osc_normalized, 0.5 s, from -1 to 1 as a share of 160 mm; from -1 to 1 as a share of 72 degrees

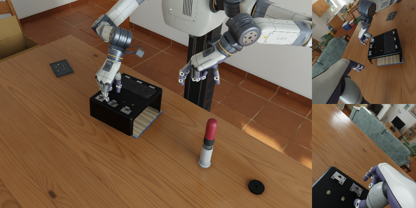R 590 34 939, -2 2 -100, 99 17 -1, 32, tips 15 14 124, 15 80 125, 7 43 74, -10 40 66, -22 39 59. L 440 329 1072, 0 0 -100, -64 77 0, 96, tips 15 12 123, 24 -106 124, 7 -106 126, -10 -40 66, -22 -40 59. Base. Camera 1076 710 1611, -55 -50 -66, -67 74 0

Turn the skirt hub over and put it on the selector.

[0.000, 0.000, 0.000, 0.000, 0.000, 0.000, 0.34, 0.000, 0.000, 0.000, 0.000, 0.000, 0.000, 0.000, 0.000, 0.000, 0.000, 0.000, 0.000, 0.000, 0.000, 0.000, 0.017, 0.223, 0.087, -0.001, 0.000, 0.166, -0.25, 0.001, -0.157, 0.010, -0.003, 0.152, 0.012, -0.001, 0.134, 0.000, 0.000, 0.000, 0.000, 0.000, 0.000, 0.000, 0.000, 0.000, 0.000]
